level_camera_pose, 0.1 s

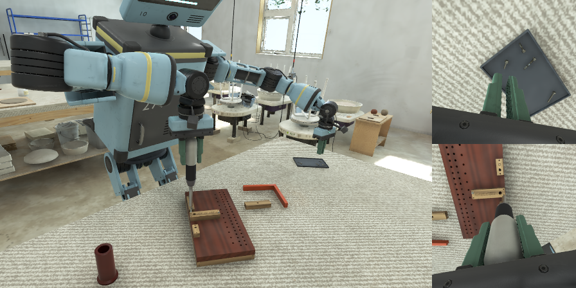R -59 312 668, 0 100 0, -93 0 -36, 35. L 525 486 1176, -1 100 0, -81 -1 -59, 8. Base. Camera 1303, 1 37 93, 100 -4 0
R485578417500600500407500464035 L631622544499600500419499441008 B500500500

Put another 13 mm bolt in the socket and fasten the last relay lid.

R485578417500600500407500464001 L631622544499600500419499441009
